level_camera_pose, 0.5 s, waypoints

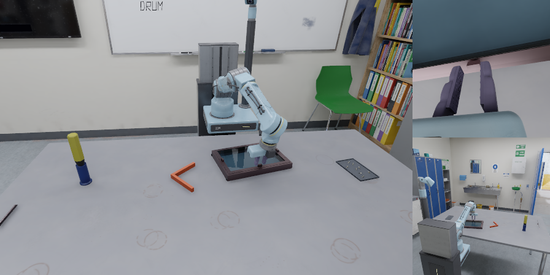R 242 596 883, -6 98 19, 95 0 30, 26. Base. Camera 1414, 0 48 88, 100 0 0
R561649471494598519595500530026 B500500500

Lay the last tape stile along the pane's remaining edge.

R558645475498599515600501501022
